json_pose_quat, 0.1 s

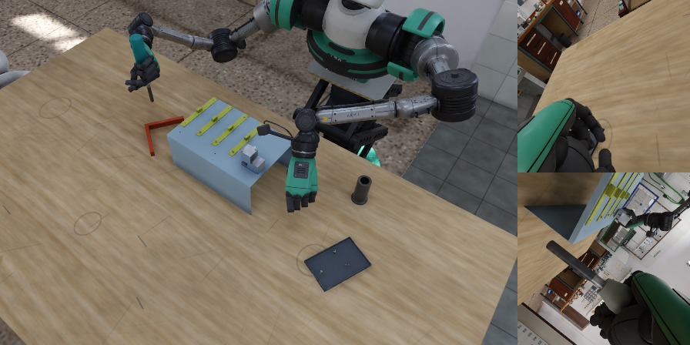R 636 -371 256, 98 16 -11, -17 97 -14, 0, tips 15 52 119, 23 44 124, 5 36 118, -10 39 72, -22 37 69. L 612 153 120, 0 0 -100, -87 -49 0, 2, tips 17 -34 106, 18 -60 108, 6 -43 74, -10 -40 66, -21 -39 59. Base. Camera 1151 454 1013, -50 -38 -78, -60 80 -1
{"right": {"position": [0.636, -0.371, 0.256], "rotation": [0.665, -0.112, 0.738, 0.007], "gripper": 0.000, "thumb": [0.015, 0.052, 0.119], "index": [0.023, 0.044, 0.124], "middle": [0.005, 0.036, 0.118], "ring": [-0.010, 0.039, 0.072], "little": [-0.022, 0.037, 0.069]}, "left": {"position": [0.612, 0.153, 0.120], "rotation": [0.002, 0.863, -0.505, 0.001], "gripper": 0.002, "thumb": [0.017, -0.034, 0.106], "index": [0.018, -0.060, 0.108], "middle": [0.006, -0.043, 0.074], "ring": [-0.010, -0.040, 0.066], "little": [-0.021, -0.039, 0.059]}, "base": [0.000, 0.000, 0.000]}

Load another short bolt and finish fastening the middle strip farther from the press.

{"right": {"position": [0.635, -0.371, 0.257], "rotation": [0.663, -0.112, 0.740, 0.007], "thumb": [0.029, 0.075, 0.104], "index": [0.014, 0.021, 0.108], "middle": [0.004, 0.032, 0.114], "ring": [-0.010, 0.040, 0.066], "little": [-0.021, 0.039, 0.060]}, "left": {"position": [0.612, 0.154, 0.119], "rotation": [0.004, 0.870, -0.493, 0.005], "thumb": [0.017, -0.035, 0.107], "index": [0.018, -0.059, 0.108], "ring": [-0.010, -0.040, 0.065]}}
